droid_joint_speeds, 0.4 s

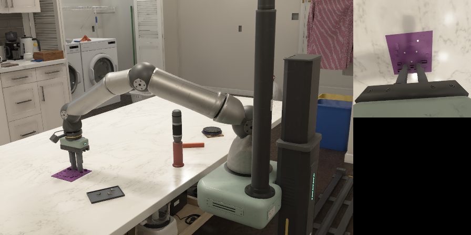R joints -33 60 -24 64 24 60 -87, 663 233 17, 0 0 -100, 100 8 0, 23. Torso joints 442. Base. Camera -466 1115 604, 56 -78 -28, -82 -58 -3

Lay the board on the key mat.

[0.00, 0.00, 0.01, 0.00, -0.01, 0.00, -0.02, 0.82, 0.000, 0.000, 0.000, 0.000]
